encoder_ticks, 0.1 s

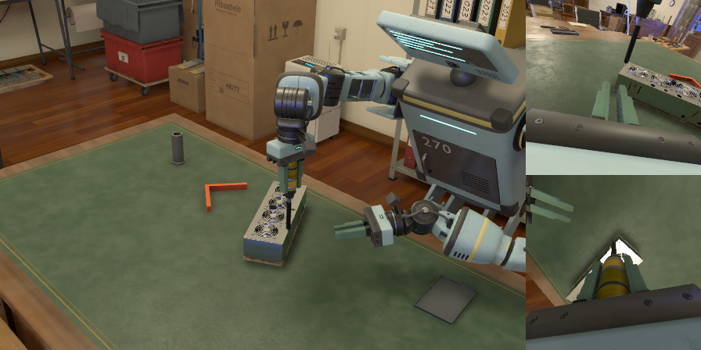R joints 136 7 -92 37 -80 100 -53, 673 -123 238, 0 4 -100, 100 -9 0, 32. L joints 82 29 -70 110 -1 -37 -122, 595 -23 115, 75 -63 -18, -64 -76 0, 12. Torso joints 334. Base. Camera 1561 674 918, -62 -62 -48, -72 70 2
3593,2125,1007,2474,1141,3182,1444,32,2981,2380,1257,3296,2034,1629,663,12,334,0,0,2048

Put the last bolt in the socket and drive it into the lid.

3583,2117,1001,2439,1132,3174,1412,0,2981,2380,1257,3297,2033,1628,663,12,334,0,0,2048
